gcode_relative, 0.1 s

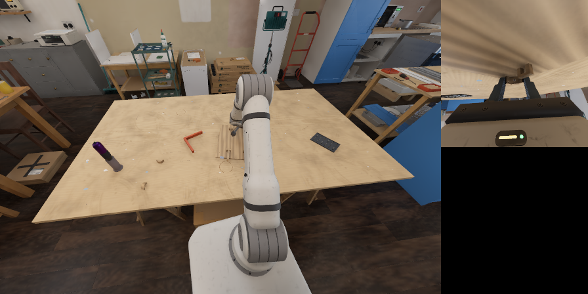R 678 -260 26, 30 -65 -70, 91 42 0, 40. Base. Head -14 48. Camera 0 130 675, 65 -17 -74, -25 -97 0

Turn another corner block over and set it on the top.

G91 G1 X0.2 Y0.0 Z-0.4 A0.0 B0.0 C0.0 S53.8
